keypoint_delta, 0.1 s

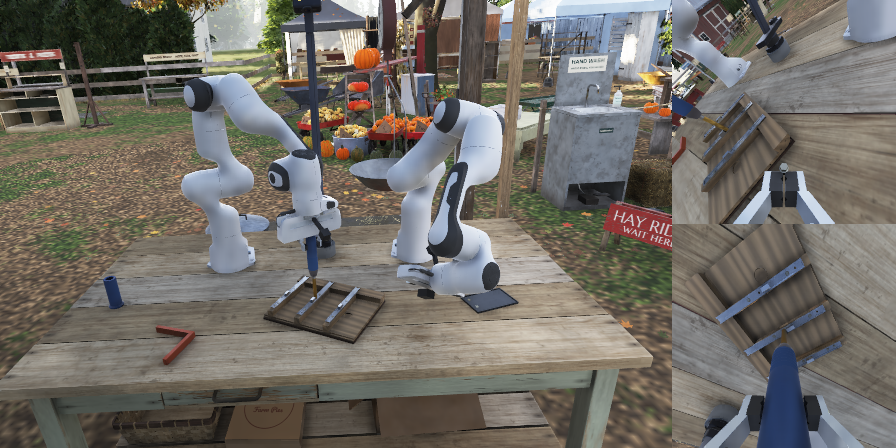R -105 573 1246, 0 100 0, -86 0 -51, 32. L 195 685 1194, -59 42 69, 77 54 34, 2. Camera 798, -2 38 93, 100 5 0

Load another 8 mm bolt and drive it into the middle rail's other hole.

R500501499472500485528500518 L476507505491473507498484504
